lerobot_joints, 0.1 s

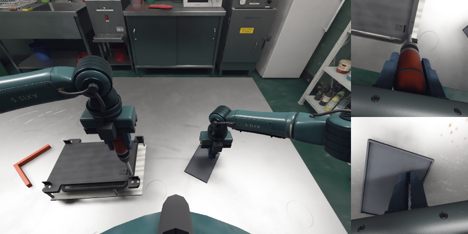R joints 71 26 -102 72 -99 67 49, 500 -148 783, -3 0 -100, 2 -100 0, 6. L joints 84 44 -84 119 -93 94 76, 387 150 1003, 1 0 -100, 3 -100 0, 34. Torso joints 440. Base. Head 0 44. Camera 111 0 1372, 72 0 -69, 0 -100 0
{"right_j1.pos": 71.0, "right_j2.pos": 25.8, "right_j3.pos": -102.3, "right_j4.pos": 72.2, "right_j5.pos": -99.3, "right_j6.pos": 66.7, "right_j7.pos": 48.9, "right_grip.pos": 5, "left_j1.pos": 83.5, "left_j2.pos": 44.5, "left_j3.pos": -83.5, "left_j4.pos": 118.7, "left_j5.pos": -93.4, "left_j6.pos": 93.9, "left_j7.pos": 75.9, "left_grip.pos": 31, "t1.pos": 440.4, "forward.pos": 0.0, "left.pos": 0.0, "turn_left.pos": 0.0, "pan.pos": 0.1, "tilt.pos": 43.9}

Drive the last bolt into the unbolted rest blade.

{"right_j1.pos": 71.0, "right_j2.pos": 24.9, "right_j3.pos": -102.2, "right_j4.pos": 71.2, "right_j5.pos": -99.2, "right_j6.pos": 66.9, "right_j7.pos": 48.7, "right_grip.pos": 6, "left_j1.pos": 83.1, "left_j2.pos": 44.5, "left_j3.pos": -83.8, "left_j4.pos": 118.6, "left_j5.pos": -93.6, "left_j6.pos": 93.6, "left_j7.pos": 75.8, "left_grip.pos": 22, "t1.pos": 440.3, "forward.pos": 0.0, "left.pos": 0.1, "turn_left.pos": 0.0, "pan.pos": 0.1, "tilt.pos": 43.9}
